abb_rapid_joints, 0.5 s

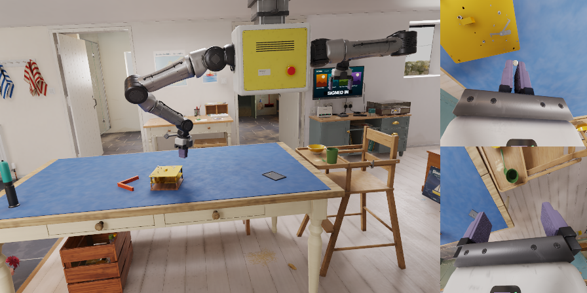R joints 73 102 -78 128 84 -76 37, 330 -498 453, 17 -3 -98, -17 -99 0, 94. L joints 3 76 -58 120 34 -59 116, 244 420 147, 7 12 -99, 85 -53 0, 8. Torso joints 695. Base. Camera -1265 336 587, 96 -8 -26, -9 -99 -5
T_ROB_R: MoveAbsJ [73.2,102.1,-77.6,127.7,84.1,-76.5,36.8], vmax, fine, tool0;
T_ROB_R: g_MoveTo 94.0;
T_ROB_L: MoveAbsJ [2.9,76.4,-57.6,120.4,34.3,-59.1,116.0], vmax, fine, tool0;
T_ROB_L: g_MoveTo 8.2;
Set_torso [695.4];
Set_base [0.0,0.0,0.0];

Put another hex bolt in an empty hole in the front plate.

T_ROB_R: MoveAbsJ [73.1,102.1,-77.6,127.7,84.1,-76.5,36.8], vmax, fine, tool0;
T_ROB_L: MoveAbsJ [2.0,72.8,-58.3,115.5,31.9,-57.4,115.4], vmax, fine, tool0;
T_ROB_L: g_MoveTo 0.2;
